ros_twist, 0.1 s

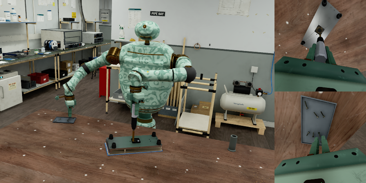R 263 -495 796, 0 0 -100, -75 -66 0, 10. L 485 65 995, 0 0 -100, 63 78 0, 29. Base. Camera 1757 454 1515, -92 -27 -29, -30 95 5

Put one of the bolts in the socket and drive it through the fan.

right_twist: {linear: {x: 0.006, y: -0.010, z: -0.024}, angular: {x: 0.00, y: 0.00, z: 0.00}}
right_gripper: {position: 0.010}
left_twist: {linear: {x: 0.000, y: 0.000, z: 0.000}, angular: {x: 0.00, y: 0.00, z: 0.00}}
left_gripper: {position: 0.019}
cmd_vel: {linear: {x: 0.000, y: 0.000}, angular: {z: 0.00}}
